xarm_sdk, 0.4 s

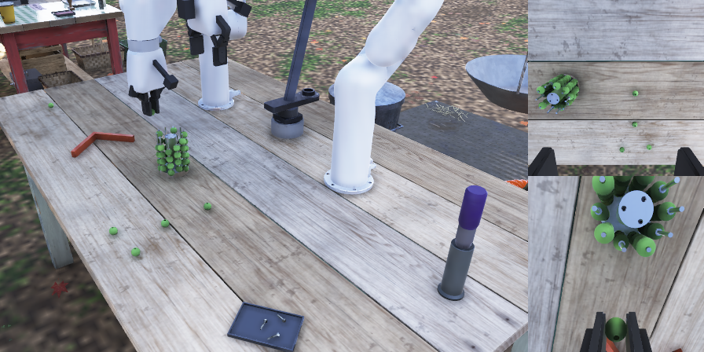R 402 -83 160, 2 1 -100, 97 25 3, 16. L 355 164 346, 0 0 -100, 0 100 0, 89. Camera 860 1068 644, -50 -70 -51, -81 59 0
right.set_servo_cartesian([401.7, -83.1, 159.8, 178.6, -0.2, 104.7])
right.set_gripper_position(156)
left.set_servo_cartesian([355.3, 164.4, 346.1, 180.0, -0.1, 180.0])
left.set_gripper_position(850)

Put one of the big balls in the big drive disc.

right.set_servo_cartesian([366.6, -3.3, 164.5, 178.3, -0.5, 104.7])
right.set_gripper_position(77)
